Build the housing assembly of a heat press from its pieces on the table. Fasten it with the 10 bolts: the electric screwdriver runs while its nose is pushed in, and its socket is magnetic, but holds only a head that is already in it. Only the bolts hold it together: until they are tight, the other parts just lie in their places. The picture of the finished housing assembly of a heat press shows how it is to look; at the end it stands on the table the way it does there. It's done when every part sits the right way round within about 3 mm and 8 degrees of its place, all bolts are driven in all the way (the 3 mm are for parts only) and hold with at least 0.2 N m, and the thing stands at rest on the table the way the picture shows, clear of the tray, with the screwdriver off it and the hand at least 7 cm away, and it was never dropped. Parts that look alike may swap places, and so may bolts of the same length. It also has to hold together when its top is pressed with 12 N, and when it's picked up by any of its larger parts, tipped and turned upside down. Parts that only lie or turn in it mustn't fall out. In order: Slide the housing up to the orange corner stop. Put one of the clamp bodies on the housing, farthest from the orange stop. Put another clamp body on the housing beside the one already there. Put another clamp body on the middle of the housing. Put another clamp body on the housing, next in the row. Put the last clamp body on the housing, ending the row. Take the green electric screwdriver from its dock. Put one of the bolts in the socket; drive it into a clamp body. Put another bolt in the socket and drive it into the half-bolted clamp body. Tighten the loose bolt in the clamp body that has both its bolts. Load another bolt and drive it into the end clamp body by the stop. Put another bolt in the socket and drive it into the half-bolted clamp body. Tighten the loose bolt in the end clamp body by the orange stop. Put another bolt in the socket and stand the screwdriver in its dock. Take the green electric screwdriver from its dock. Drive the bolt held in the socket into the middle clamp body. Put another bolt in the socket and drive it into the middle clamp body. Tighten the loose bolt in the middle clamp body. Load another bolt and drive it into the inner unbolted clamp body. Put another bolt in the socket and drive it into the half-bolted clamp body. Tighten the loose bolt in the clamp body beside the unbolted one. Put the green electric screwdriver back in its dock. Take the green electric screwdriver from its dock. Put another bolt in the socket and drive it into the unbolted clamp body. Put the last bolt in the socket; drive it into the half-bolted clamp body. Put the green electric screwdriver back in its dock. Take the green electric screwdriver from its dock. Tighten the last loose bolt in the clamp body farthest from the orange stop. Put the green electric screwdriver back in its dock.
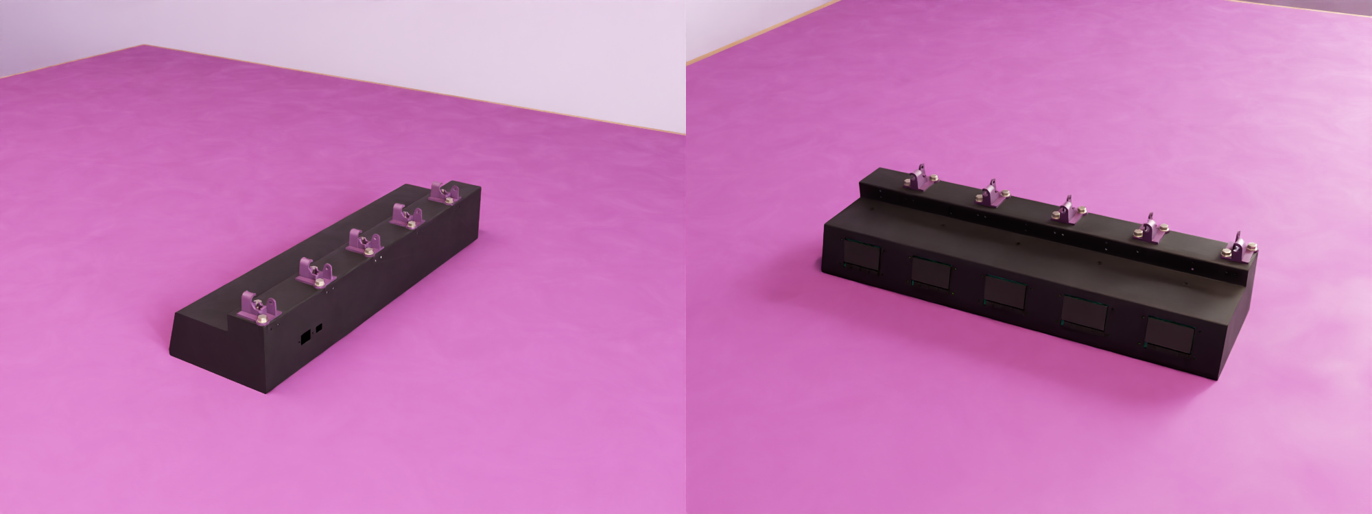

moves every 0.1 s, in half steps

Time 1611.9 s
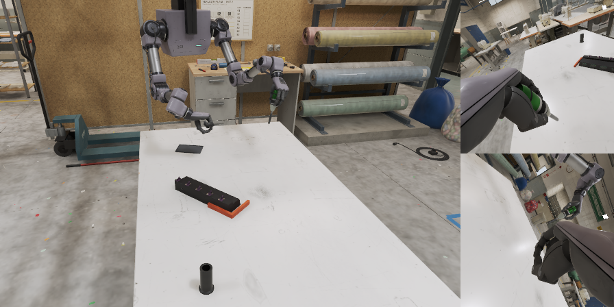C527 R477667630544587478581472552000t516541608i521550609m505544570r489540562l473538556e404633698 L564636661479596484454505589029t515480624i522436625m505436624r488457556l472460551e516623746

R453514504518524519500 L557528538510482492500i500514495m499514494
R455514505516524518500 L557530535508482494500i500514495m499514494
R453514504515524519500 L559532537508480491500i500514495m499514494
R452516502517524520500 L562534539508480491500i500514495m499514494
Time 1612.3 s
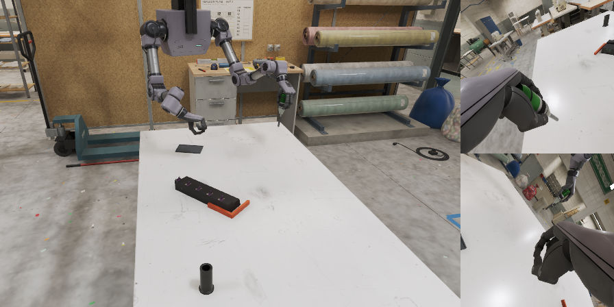C527 R465670631528595483592479533000t516541608i521550609m505544570r489540562l473538556e399635702 L577643669486598487442502582029t515480624i522436625m505436624r488457556l472460551e520625752

R452514502517522520500 L560532538510482492500i500514495m499514494
R453514504517522520500 L561530536510482492500i500514495m499514494
R455514502517524520500 L562530539508480491500i500514495m499514494
R455514502515524519500 L560530541508480491500i500514495m499514494
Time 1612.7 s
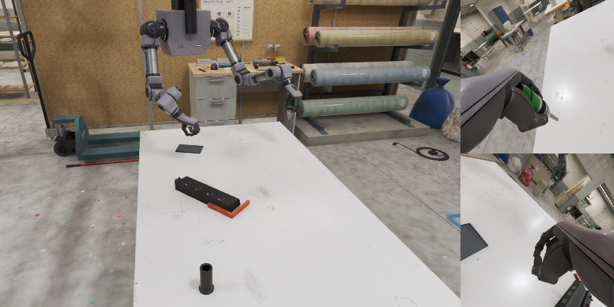C527 R455673633511599492598490514000t516541608i521550609m505544570r489540562l473538556e396636703 L591650678493599492431501573029t515480624i522436625m505436624r488457556l472460551e525625757

R459514501515522516500 L554526535507482493500i500514495m499514494
R464512498514518515500 L547520529508486494500i500514495m499514494
R476508497509512511500 L532512521507490495500i500514495m499514494
R486504498505506507500 L519504515503494497500i500514495m499514494
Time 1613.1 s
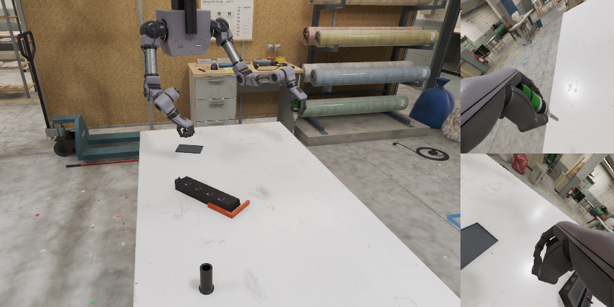C527 R447676633501600499600499502000t516541608i521550609m505544570r489540562l473538556e393636703 L600654684497600496425500566029t515480624i522436625m505436624r488457556l472460551e528624759

R493502502 L507502507i500514495m499514494
Li500514495m499514494
R501500499500500500500 Li500514495m499514494
R501500499 Li500514495m499514494
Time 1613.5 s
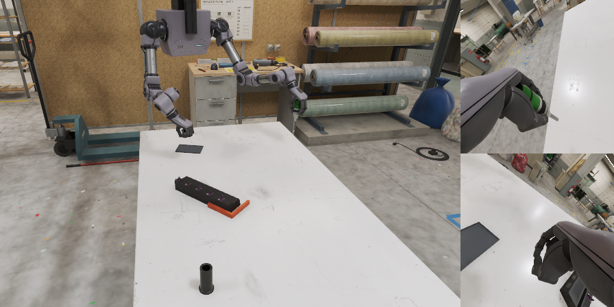C527 R447676633500600500600500501000t516541608i521550609m505544570r489540562l473538556e393636703 L600655685497600496424500566029t515480624i522436625m505436624r488457556l472460551e528624759

Li500514495m499514494
Lt502471491i500514495m499514494
Li500514495m499514494
Li500514495m499514494 B501500496
Li500514495m499514494 B502499487
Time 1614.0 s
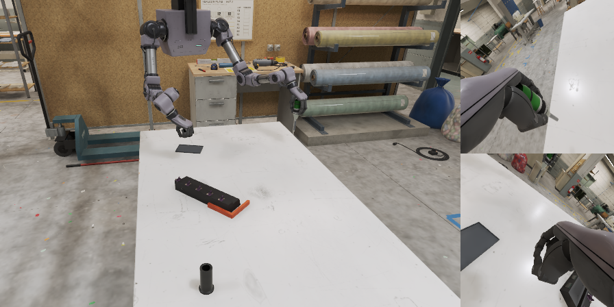C527 R446676633500600500600500501000t516541608i521550609m505544570r489540562l473538556e392636703 L600655684497600497425500566029t514480624i522436625m505436624r488457556l472460551e528624759

Lt503470491i500514495m499514494 B503498477
Li500514495m499514494 B504498468
Li500514495m499514494 B505497459
Li500514495m499514494 B507497450
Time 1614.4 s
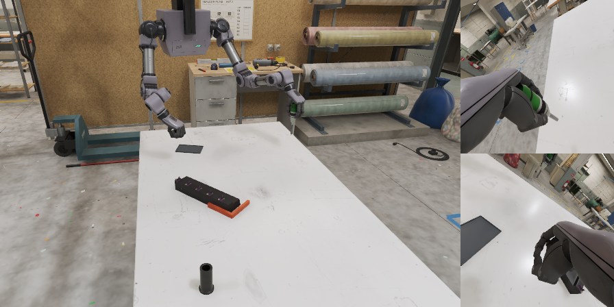C527 R434676630500600500600500492000t516541608i521550609m505544570r489540562l473538556e386636705 L591655667497600497431500573029t514480624i522436625m505436624r488457556l472460551e527624748

Lt503471491i500514495m499514494 B508496443
Li500514495m499514494 B508495437
Li500514495m499514494 B509495430
Li500514495m499514494 B510495427
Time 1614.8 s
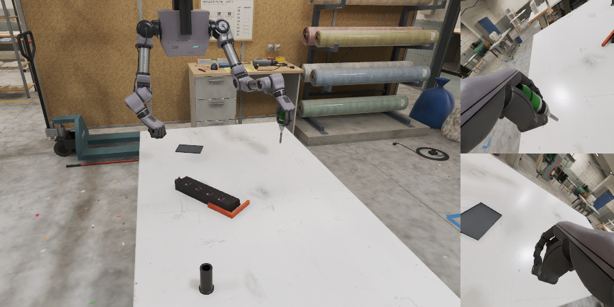C527 R407676628500600500596500473000t516541608i521550609m505544570r489540562l473538556e375636711 L569655635496600498446500584029t514480624i522436625m505436624r488457556l472460551e521624727

Li500514495m499514494 B510494423
Li500514495m499514494 B511494420
Li500514495m499514494 B511494420
Lt504471491i500514495m499514494 B511494418
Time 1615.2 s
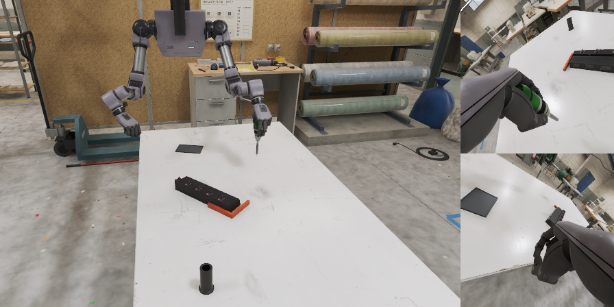C527 R375676633500600500587499451000t516541608i521550609m505544570r489540562l473538556e363636721 L533655601496600499467500595028t514479624i522436625m505436624r488457556l472460551e508624702

Li500514495m499514494 B510494419
Li500514495m499514494 B510494423
Lt503470491i500515495m499514494 B509495428
Li500515495 B509495433
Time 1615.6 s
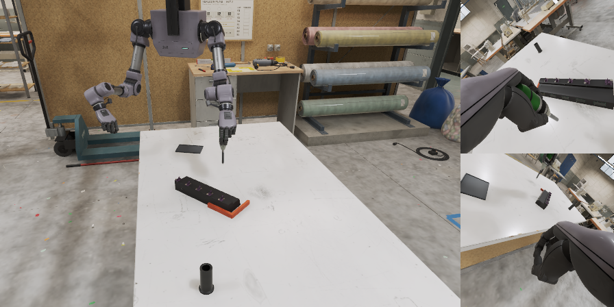C527 R344676645500600500574499432000t516541608i521550609m505544570r489540562l473538556e353636734 L491655577495600500490500600028t515479624i522436625m505436624r488457556l472460551e490624681

Li500515495 B508496440
Li500515495m499514494 B507496447
Li500515495m499514494 B506497452
Lt503471491i500514495m499514494 B505497462
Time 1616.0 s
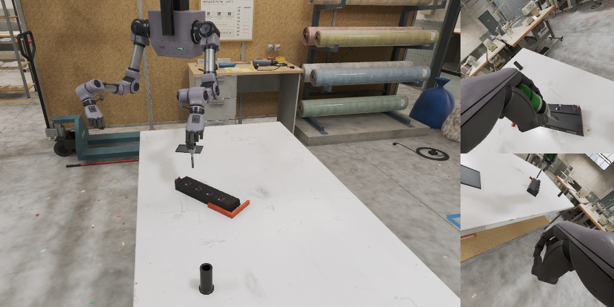C527 R324676658500600499561499421000t516541608i521550609m505544570r489540562l473538556e348636744 L458655567496600501507500600028t515479624i522436625m505436624r488457556l472460551e474624669

Li500514495m499514494 B504498471
Li500514495m499514494 B503499482
Lt502470491i500515495 B501500491
Li500515495
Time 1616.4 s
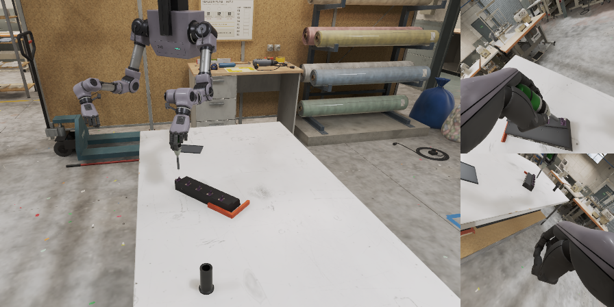C527 R318676663500600499556500417000t516541608i521550609m505544570r489540562l473538556e347636748 L445655564495600501513500599028t515479624i522436625m505436624r488457556l472460551e468624665

Li500515495
Li500515495m499514494
Lt503471491i500514495m499514494
Li500514495m499514494
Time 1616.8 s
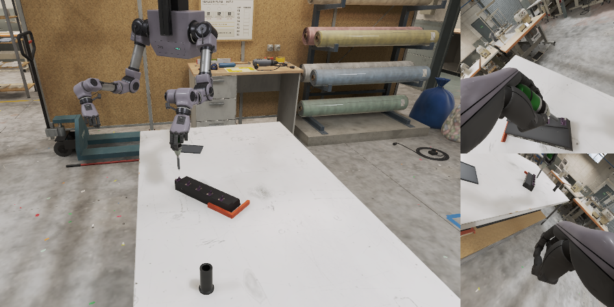C527 R318676663500600500556500417000t516541608i521550609m505544570r489540562l473538556e347636748 L446655564495600501513500599028t515479624i522436625m505436624r488457556l472460551e468624665

Li500514495m499514494
Li500515495m499514494
Li500515495m499514494
Li500515495m499514494
Li500514495m499514494
Li500514495m499514494
Li500514495m499514494
Li500515495m499514494
Li500515495
Li500515495
Lt504471491i500514495m499514494
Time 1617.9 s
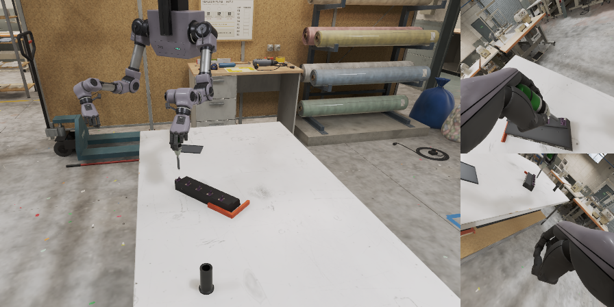C527 R318676664500600500556500417000t516541608i521550609m505544570r489540562l473538556e347636748 L446655564495600501513500599028t515479624i522436625m505436624r488457556l472460551e468624665

Li500514495m499514494
Li500514495m499514494
Lt503470491i500515495
Li500515495
Li500515495
Li500515495m499514494
Lt502471491i500515495m499514494
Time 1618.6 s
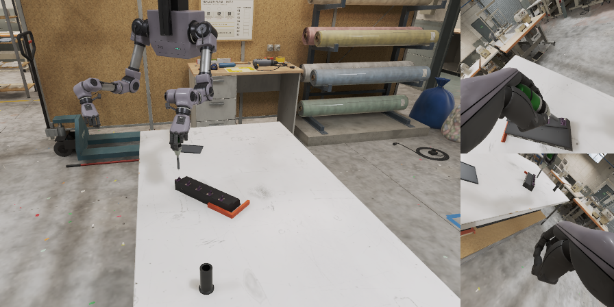C527 R318676664500600500556500417000t516541608i521550609m505544570r489540562l473538556e347636748 L446655564495600501513500599028t515479624i522436625m505436624r488457556l472460551e468624665

Li500514495m499514494
Li500514495m499514494
Li500514495m499514494
Li500514495
Li500514495
Li500514495
Lt503471491i500515495
Li500515495
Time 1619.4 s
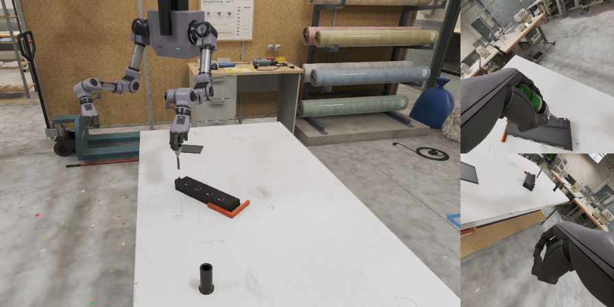C527 R318676664500600500556500417000t516541608i521550609m505544570r489540562l473538556e347636748 L446655564495600501513500599028t515479624i522436625m505436624r488457556l472460551e468624665

Li500514495
Li500514495
Li500514495
Li500515495
Li500515495
Li500514495
Li500514495
Li500514495
Li500515495
Li500515495
Li500514495
Li500514495
Li500514495
Li500515495
Li500515495
Li500515495
Li500514495
Li500514495
Li500514495
Li500515495
Li500515495
Li500514495
Li500514495
Li500514495
Li500515495m499514493
Li500515495
L501502499i500515495
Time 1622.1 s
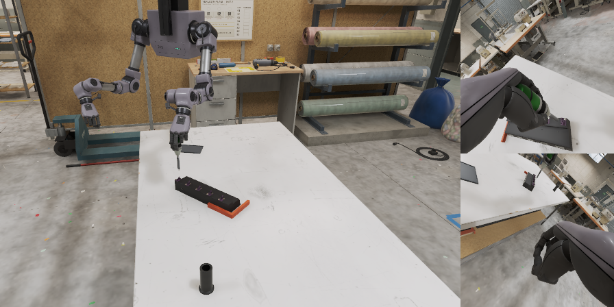C527 R318676664500600500556500417000t516541608i521550609m505544570r489540562l473538556e347636748 L446655564495600501513500599028t515479624i522436625m505436624r488457556l472460551e468624665

L503510497i500515495
L504522498t503470491i500515495
L506532500499500501500i500515495
L506536500i500515495
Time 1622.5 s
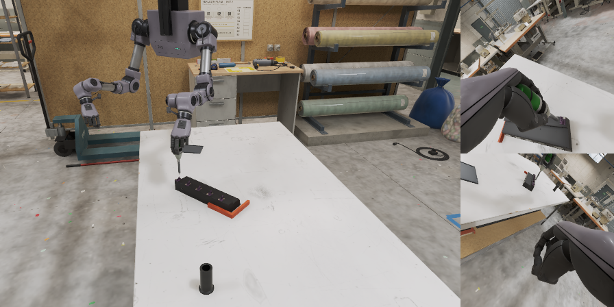C527 R318676663500600500556500417000t516541608i521550609m505544570r489540562l473538556e347636748 L447661564495600500513500599028t515479624i522436625m505436624r488457556l472460551e469625666

L506534500i500515495
L503522500i500515495
L500510500i500515495
L500504500i500515495
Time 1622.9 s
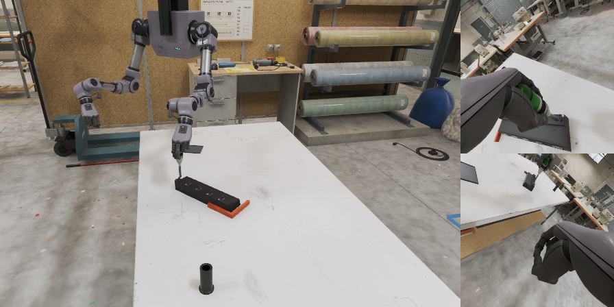C527 R318676664500600500556500417000t516541608i521550609m505544570r489540562l473538556e347636748 L447665564495600500513501599028t515479624i522436625m505436624r488457556l472460551e469625667

Lt503471491i500515495
Li500515495
Li500515495
Li500515495
Lt503470491i500515495
Li500515495
Li500515495
Lt503471491i500515495
Li500515495
Li500515495
Li500515495
Li500515495
Li500515495
Li500515495
Li500515495
Li500515495
Li500515495
Li500515495
Li500515495
Li500515495
Li500515495
Li500515495
Li500515495
Li500515495
Li500515495
Li500515495
Li500515495
Li500515495
Li500515495
Li500515495
Li500515495
Li500515495
Li500515495
Li500515495
Li500515495
Li500515495m499514494
Li500515495m499514494
Li500515495m499514494
Li500515495m499514494
Lt503471492i500515495m499514494
Li500514495m499514494
Lt503472492i500514495m499514494
Li500514495
L500498500i500514495m499513494
L500500500i500514495m499513494
Li500514495m499513494
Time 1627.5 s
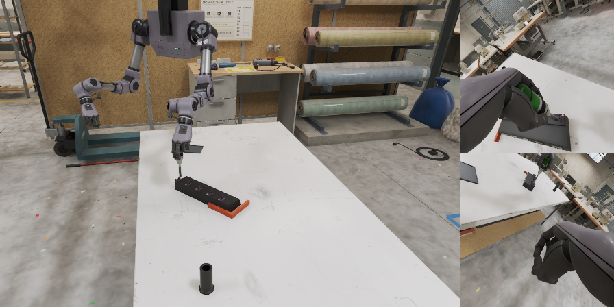C527 R318676664500600500556500417000t516541608i521550609m505544570r489540562l473538556e347636748 L447666564495600500513501599028t515479624i522436625m505436624r488457556l472460551e469625667

L500500500i500514495
L500500500i500514495m499514494
L500500500i500514495m499514494
L500500500i500514495m499514494
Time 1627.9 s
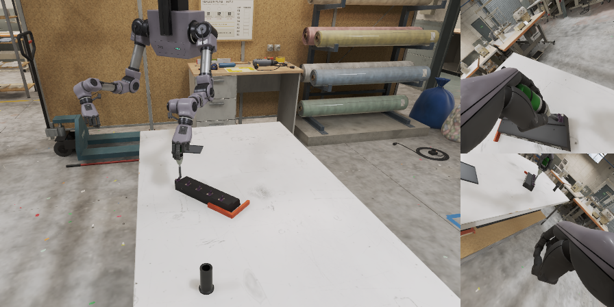C527 R318676664500600500556500417000t516541608i521550609m505544570r489540562l473538556e347636748 L447666564495600500513501599028t515479624i522436625m505436624r488457556l472460551e469626668

L501500499i500514495
L500500500i500514495
Li500514495
L499498501i500514495
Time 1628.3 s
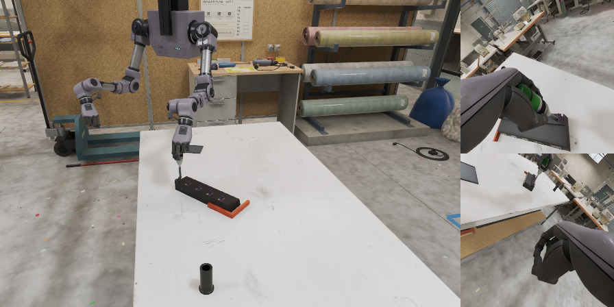C527 R318676664500600500556500417000t516541608i521550609m505544570r489540562l473538556e347636748 L447667565495600500513501599028t515480624i522436625m505436624r488457556l472460551e469626668

L499500501i500514495
L499502501i500514495
L500502500i500514495
Li500514495
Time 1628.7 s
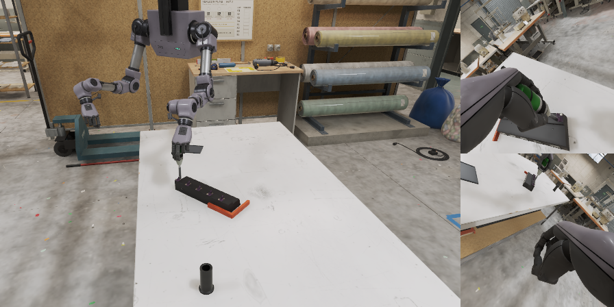C527 R318676664500600500556500417000t516541608i521550609m505544570r489540562l473538556e347636748 L447667565495600500513501599028t515480624i522436625m505436624r488457556l472460551e469626668

L501500499i500514495
Li500514495
L500500497i500514495
Li500514495
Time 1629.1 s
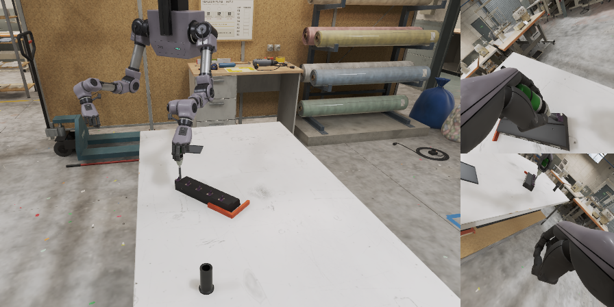C527 R318676664500600500556500417000t516541608i521550609m505544570r489540562l473538556e347636748 L447668565495600500513501599028t515480624i522436625m505437624r488457556l472460551e469626668

L500498500i500514495
Li500514495m499514494
Li500514495m499514494
Li500514495m499514494
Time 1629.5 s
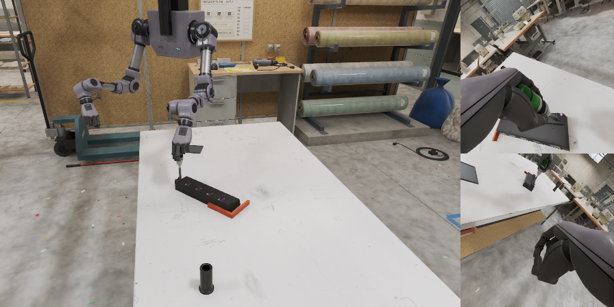C527 R318676664500600500556500417000t516541608i521550609m505544570r489540562l473538556e347636748 L447668565495600500513501599028t515480624i522436625m505437624r488457556l472460551e469626668

Li500514495m499514494
Li500514495m499514494
Li500514495m499514494
Li500514495m499514494
Li500514495m499514494
Li500514495m499514494
Li500514495m499514494
Li500514495m499514494
Li500514495m499514494
Li500514495m499514494
Li500514495m499514494
Li500514495m499514494
Li500514495m499514494
Li500514495m499514494
Li500514495m499514494
Li500514495m499514494
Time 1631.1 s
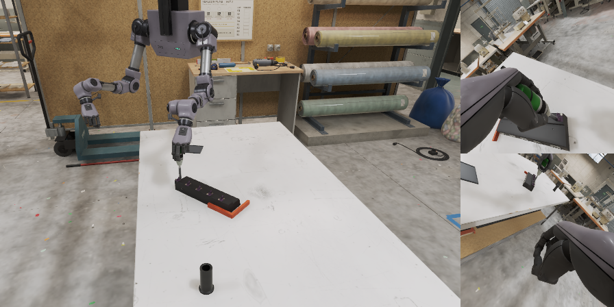C527 R318676664500600500556500417000t516541608i521550609m505544570r489540562l473538556e347636748 L447668565495600500513501599028t515480624i522436625m505437624r488457556l472460551e469626668

Li500514495m499514494
Li500514495m499514494
Li500514495m499514494
Li500514495m499514494
Li500514495m499514494
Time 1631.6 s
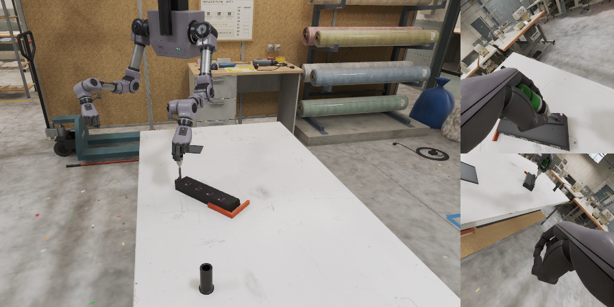C527 R318676664500600500556500417000t516541608i521550609m505544570r489540562l473538556e347636748 L447668565495600500513501599028t515480624i522436625m505437624r488457556l472460551e469626668

Li500514495m499514494
Li500514495m499514494
Li500514495m499514494
Li500514495m499514494
Li500514495m499514494
Li500514495m499514494
Li500514495m499514494
Li500514495m499514494
Li500514495m499514494
Li500514495m499514494
L500498500i500514495m499514494
L500500500i500514495m499514494
L500502503i500514495m499514494
L500504503i500514495m499514494
L500508503t503471492i500514495m499514494
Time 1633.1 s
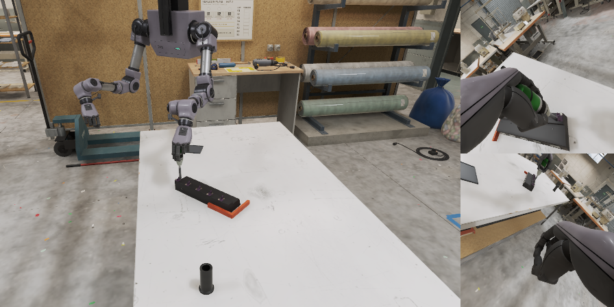C527 R318676663500600500556500417000t516541608i521550609m505544570r489540562l473538556e347636748 L447668565495600500513501599028t515480624i522436625m505437624r488457556l472460551e469626669

L502510504i500514495
Lt503471491i500514495
Li500514495
Lt503470491i500515495
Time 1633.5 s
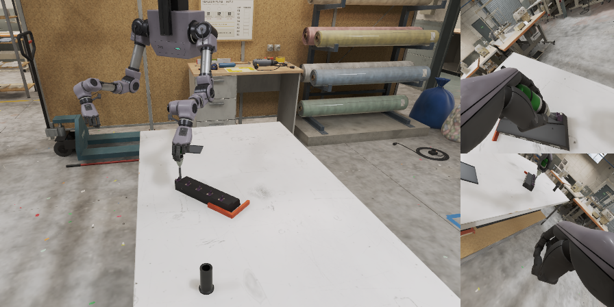C527 R318676663500600500556500417000t516541608i521550609m505544570r489540562l473538556e347636748 L447668565495600500513501599028t515480624i522437625m505437624r488457556l472460551e469626669

Lt504467490m500515493
Li499516494
hold
Lt503468490i500516495
Li500515495
Li500515495
Li500515494
Lt503469490i500515494
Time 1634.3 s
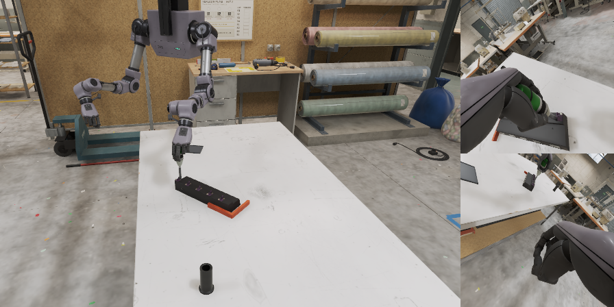C527 R318676663500600500556500417000t516541608i521550609m505544570r489540562l473538556e347636748 L447668565495600500513501599028t515480624i522437624m505437624r488457556l472460551e469626669

Li500515495
Lt504467489i499516494
Lt504465488i499516494m500516492
Li499517494
Lt503466489i499516494
Lt503467489i499516494m500516493
Li499516494m500515493
Lt503468490i500515495
Li500515495
Li500515495
Lt503469490i500515495
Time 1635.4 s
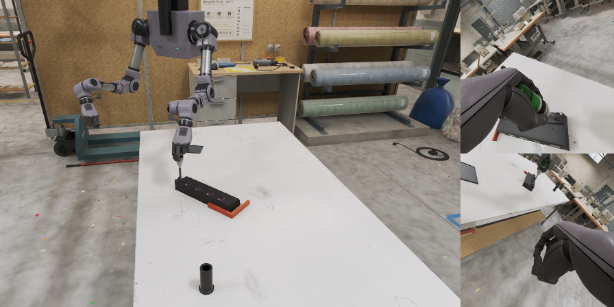C527 R318676663500600500556500417000t516541608i521550609m505544570r489540562l473538556e347636748 L447668565495600500513501599028t515480624i522437625m505437624r488457556l472460551e469626669

L500508503i500515495
Li500515495m499514494
L499508504i500515495
Li500515495
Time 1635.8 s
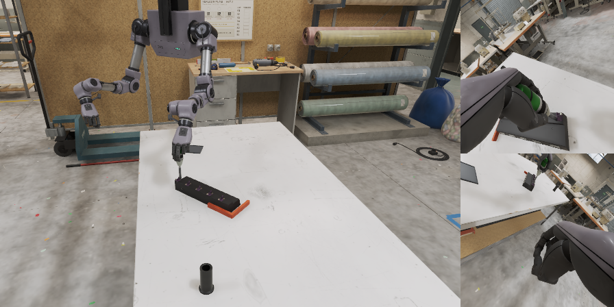C527 R318676663500600500556500417000t516541608i521550609m505544570r489540562l473538556e347636748 L447669565495600500513501599028t515480624i522436625m505437624r488457556l472460551e469626669

Lt503470491i500515495
Li500515495
Li500514495
Li500514495
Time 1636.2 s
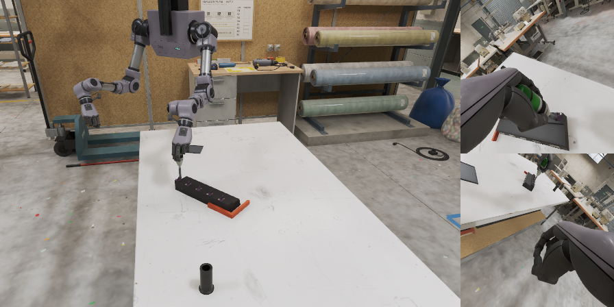C527 R318676663500600500556500417000t516541608i521550609m505544570r489540562l473538556e347636748 L447669565495600500513501599028t515480624i522436625m505437624r488457556l472460551e469626669

Li500514495
Li500515495
Li500515495
Li500515495
Li500514495
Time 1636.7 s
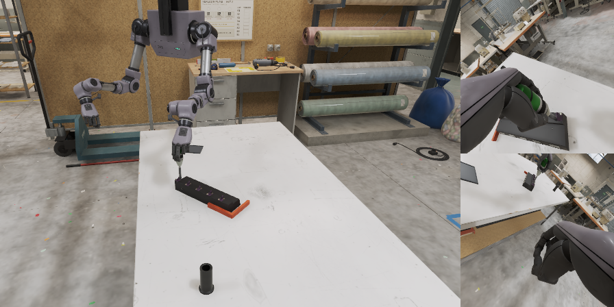C527 R318676663500600500556500417000t516541608i521550609m505544570r489540562l473538556e347636748 L447669565495600500513501599028t515480624i522436624m505437624r488457556l472460551e469627669

Li500514495
Li500514495
Li500515495
Li500515495
Li500515495
Li500514495
Li500514495
Li500514495
L500508503i500515495
L500510503i500515495
L502514504i500515495
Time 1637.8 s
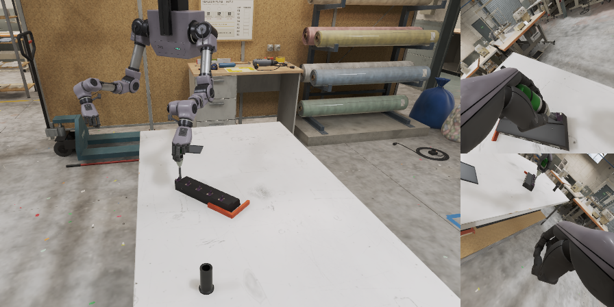C527 R318676663500600500556500417000t516541608i521550609m505544570r489540562l473538556e347636748 L447669565495600500513501599028t515480624i522437625m505437624r488457556l472460551e469626669

L502516504i500514495
L502516504i500514495
L500516506i500515495
Lt503468490i500515495
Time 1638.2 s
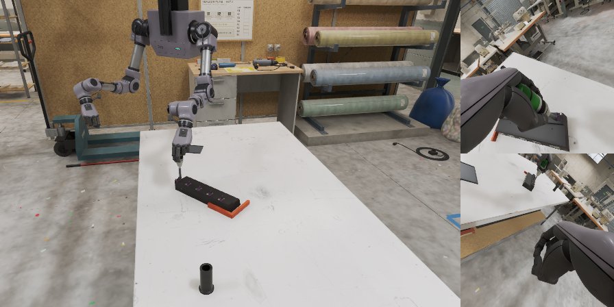C527 R318676663500600500556500417000t516541608i521550609m505544570r489540562l473538556e347636748 L447670565495600499513501599028t515479624i522436625m505437624r488457556l472460551e469626669

L502516507t503467489i500516494m500515493
L502516507i499516494
Li499516494
Lt503466489i499516494
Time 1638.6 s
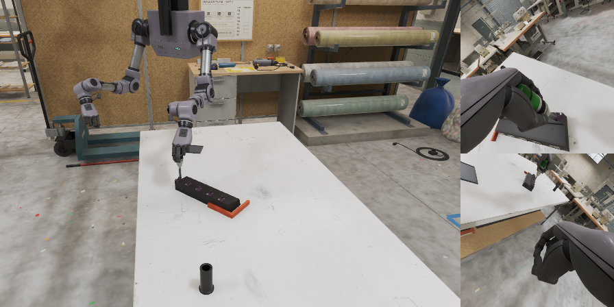C527 R318676663500600500556500417000t516541608i521550609m505544570r489540562l473538556e347636748 L447670565495600499513501599028t515479624i522437624m505437624r488457556l472460551e469627669

Li499516494
Li499516494
Li499516494
Li499516494
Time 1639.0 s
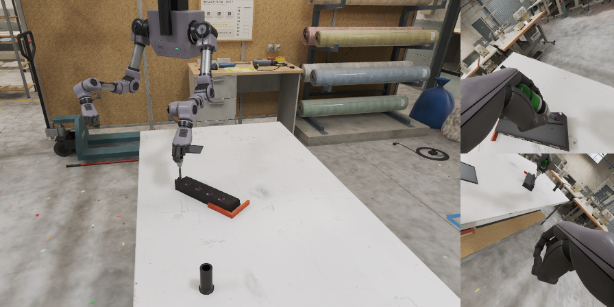C527 R318676663500600500556500417000t516541608i521550609m505544570r489540562l473538556e347636748 L447670565495600499513501599028t515479624i522437624m505437624r488457556l472460551e469627669

Li499516494
Li499516494
Li499516494
Li499516494
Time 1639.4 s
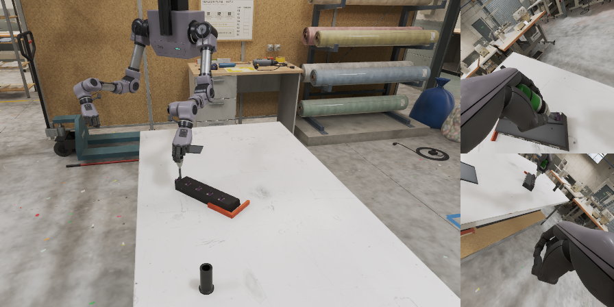C527 R318676663500600500556500417000t516541608i521550609m505544570r489540562l473538556e347636748 L447670565495600499513501599028t517479624i522436625m505437624r488457556l472460551e469627669

Li499517494
Lt494467488i499518494
Lt494466488i499518494m500515493
Lt497467488i499517494m500517493
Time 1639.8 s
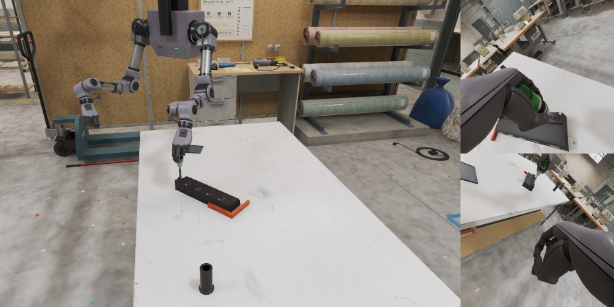C527 R318676663500600500556500417000t516541608i521550609m505544570r489540562l473538556e347636748 L447670565494600499513501599028t516479624i522437625m505436624r488457556l472460551e469627669

Lt500465488i499517494
Li499516494
Lt501466488i499516494
Lt501466489
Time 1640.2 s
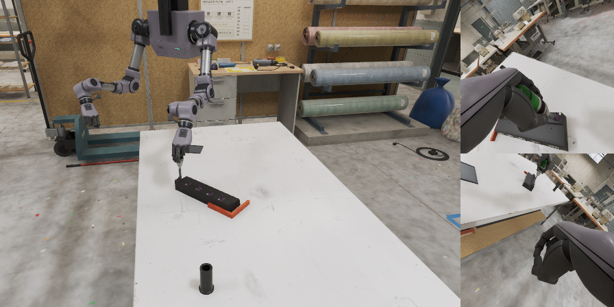C527 R318676663500600500556500417000t516541608i521550609m505544570r489540562l473538556e347636748 L447670565494600500513501599028t515479624i522437624m505436624r488457556l472460551e469627669

Li499515494m500517493
Lt501467489i500515495
Li500515495
Li500515495m500516493
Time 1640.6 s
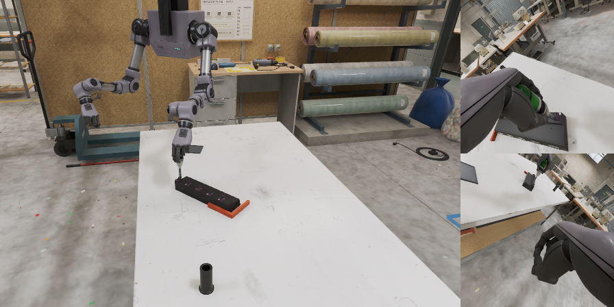C527 R318676663500600500556500417000t516541608i521550609m505544570r489540562l473538556e347636748 L447670565494600500513501599028t515479624i522437625m505436624r488457556l472460551e469627669

Li500515494
Lt500467489i500515494
hold
L502510504t501466489i499516495m500517493
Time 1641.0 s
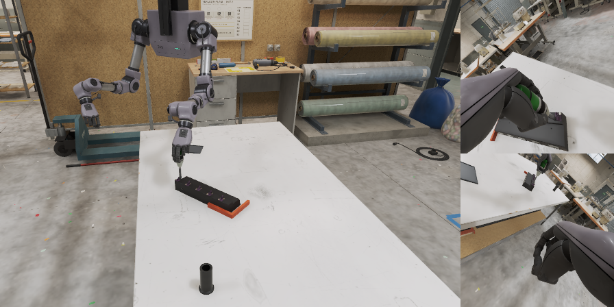C527 R318676663500600500556500417000t516541608i521550609m505544570r489540562l473538556e347636748 L447670565494600500513501599028t515479624i522437624m505436624r488457556l472460551e469627669

L502508504t501465488
L501506501
L501502501t501466489i499516494
L501500501t500467489i500515494m500516493
